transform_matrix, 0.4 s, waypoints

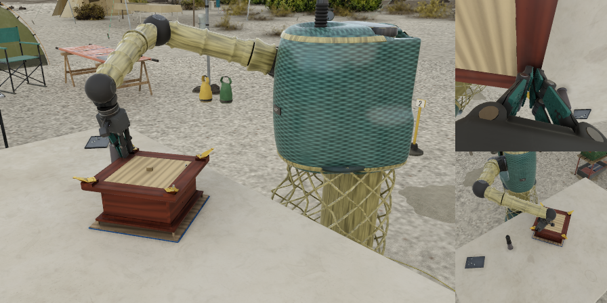R 737 8 165, -22 -24 -94, 73 -68 0, 6. Base. Camera 788 1321 661, -27 -89 -37, -96 30 -1
matrix: 0.643 0.732 -0.225 0.737 0.691 -0.681 -0.244 0.008 -0.332 0.002 -0.943 0.165; gripper: 0.006
base: 0.000 0.000 0.000

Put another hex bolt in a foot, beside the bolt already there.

matrix: 0.644 0.731 -0.223 0.737 0.690 -0.682 -0.242 0.009 -0.329 0.002 -0.944 0.165; gripper: 0.000
